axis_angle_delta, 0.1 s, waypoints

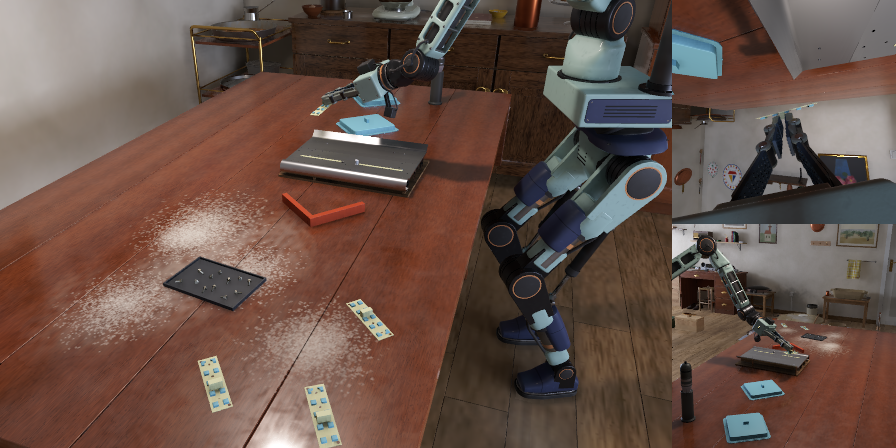R 678 -4 139, 73 -53 -42, 50 84 -20, 7. Base. Camera 632 1401 554, 2 -87 -49, -100 -2 0

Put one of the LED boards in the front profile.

position: 1.1 3.1 -0.8; rotation: 0.41 -0.65 0.64 5.4; gripper: 0.0
